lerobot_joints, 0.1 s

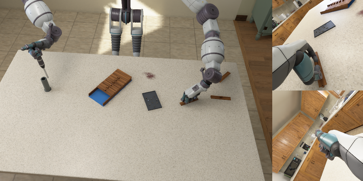R joints 88 74 -115 115 -36 -65 -146, 698 -428 353, 92 40 0, 40 -92 0, 0, tips 71 123 96, 33 57 70, 7 45 70. L joints 45 53 -49 62 104 -57 -76, 669 495 6, 0 0 -100, -50 86 -1, 4, tips 24 -39 133, 27 -73 135, 9 -53 89. Torso joints 559. Base. Camera 1721 210 1376, -63 -4 -77, -8 100 1
{"right_j1.pos": 88.1, "right_j2.pos": 74.0, "right_j3.pos": -115.3, "right_j4.pos": 115.2, "right_j5.pos": -35.9, "right_j6.pos": -65.0, "right_j7.pos": -146.2, "right_grip.pos": 0, "right_thumb_x.pos": 71.4, "right_thumb_y.pos": 123.4, "right_thumb_z.pos": 96.3, "right_index_x.pos": 33.1, "right_index_y.pos": 56.9, "right_index_z.pos": 70.4, "right_middle_x.pos": 7.0, "right_middle_y.pos": 45.0, "right_middle_z.pos": 69.7, "left_j1.pos": 45.1, "left_j2.pos": 53.5, "left_j3.pos": -48.6, "left_j4.pos": 61.9, "left_j5.pos": 104.5, "left_j6.pos": -56.9, "left_j7.pos": -76.0, "left_grip.pos": 3, "left_thumb_x.pos": 24.3, "left_thumb_y.pos": -38.7, "left_thumb_z.pos": 132.6, "left_index_x.pos": 27.2, "left_index_y.pos": -72.7, "left_index_z.pos": 134.7, "left_middle_x.pos": 8.9, "left_middle_y.pos": -53.2, "left_middle_z.pos": 89.2, "t1.pos": 559.4, "forward.pos": 0.0, "left.pos": 0.0, "turn_left.pos": 0.0}

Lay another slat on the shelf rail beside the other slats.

{"right_j1.pos": 88.3, "right_j2.pos": 74.2, "right_j3.pos": -115.3, "right_j4.pos": 115.4, "right_j5.pos": -35.6, "right_j6.pos": -64.8, "right_j7.pos": -146.7, "right_grip.pos": 0, "right_thumb_x.pos": 71.3, "right_thumb_y.pos": 123.4, "right_thumb_z.pos": 96.4, "right_index_x.pos": 33.3, "right_index_y.pos": 58.6, "right_index_z.pos": 69.4, "right_middle_x.pos": 7.8, "right_middle_y.pos": 47.8, "right_middle_z.pos": 68.0, "left_j1.pos": 45.3, "left_j2.pos": 54.7, "left_j3.pos": -48.3, "left_j4.pos": 64.0, "left_j5.pos": 104.2, "left_j6.pos": -57.3, "left_j7.pos": -74.4, "left_grip.pos": 0, "left_thumb_x.pos": 25.0, "left_thumb_y.pos": -43.4, "left_thumb_z.pos": 131.0, "left_index_x.pos": 27.9, "left_index_y.pos": -66.8, "left_index_z.pos": 133.2, "left_middle_x.pos": 8.9, "left_middle_y.pos": -53.3, "left_middle_z.pos": 85.2, "t1.pos": 559.7, "forward.pos": 0.1, "left.pos": -0.2, "turn_left.pos": 0.0}
